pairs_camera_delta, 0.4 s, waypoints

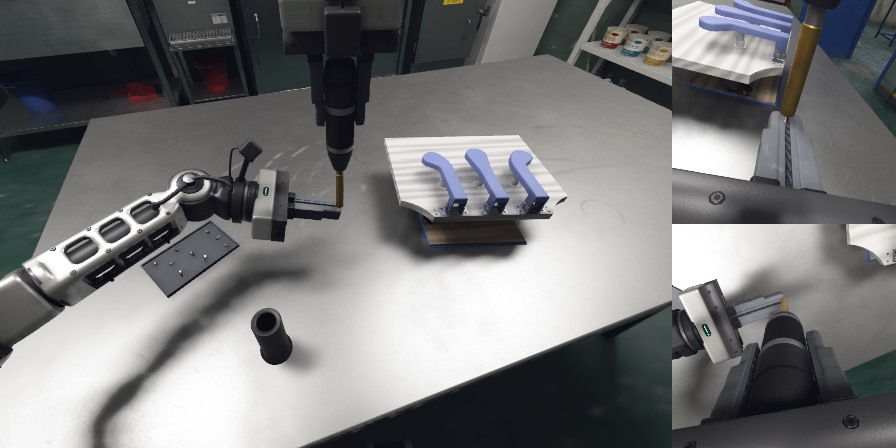R 5 -135 367, 1 68 74, 100 -3 2, 37. L -6 -22 486, 97 9 21, 8 74 -67, 2. Base. Head -4 48. Camera 1222, 0 -67 -74

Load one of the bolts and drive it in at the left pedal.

R: position x=+0 y=-4 z=-4 rotation rx=+0.4 ry=+0.0 rz=+0.2 grip=-10 | L: position x=+0 y=-2 z=-2 rotation rx=+0.2 ry=+0.5 rz=-0.5 grip=-2 | base forward=+0 left=+0 turn_left=+0.0 | head pan=-0.1 tilt=+0.0
